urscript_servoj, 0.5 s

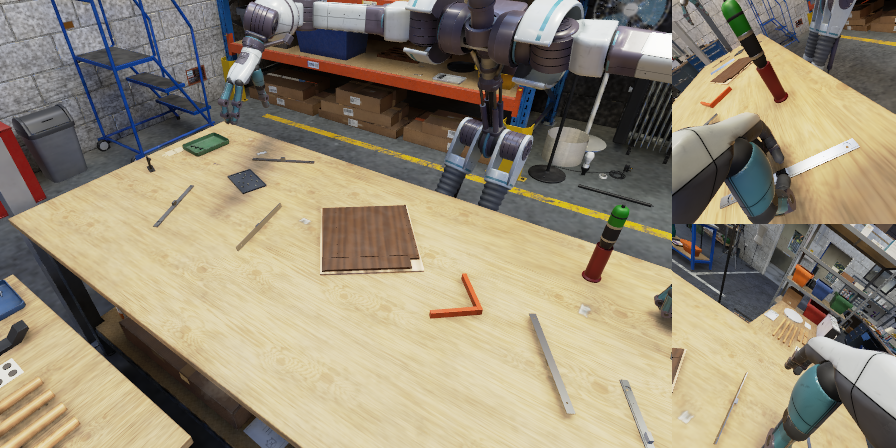R joints 112 76 -79 114 75 -65 31, 689 -388 357, 1 0 -100, 98 17 1, 119, tips 21 -13 152, 30 130 154, 6 130 155. L joints 94 99 -111 81 133 -66 -118, 304 759 10, -9 10 -99, -18 98 11, 10, tips 24 -37 134, 26 -79 135, 9 -54 93. Torso joints 467. Base. Camera 1368 659 844, -56 -57 -60, -70 71 -3
servoj([1.9605, 1.3347, -1.3824, 1.9928, 1.3058, -1.1415, 0.5334]) # right
rq_move(0) # right
set_thumb([0.021, -0.013, 0.152]) # right
set_index([0.030, 0.130, 0.154]) # right
set_middle([0.006, 0.130, 0.155]) # right
servoj([1.6482, 1.7364, -1.9298, 1.4221, 2.3246, -1.1473, -2.0580]) # left
rq_move(235) # left
set_thumb([0.024, -0.037, 0.134]) # left
set_index([0.026, -0.079, 0.135]) # left
set_middle([0.009, -0.054, 0.093]) # left
set_torso([0.467])
set_base([0.000, 0.000, 0.0000])

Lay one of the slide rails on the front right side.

rq_move(254) # left
set_thumb([0.024, -0.043, 0.133]) # left
set_index([0.028, -0.070, 0.135]) # left
set_middle([0.008, -0.054, 0.093]) # left
set_base([0.000, 0.000, 0.0002])
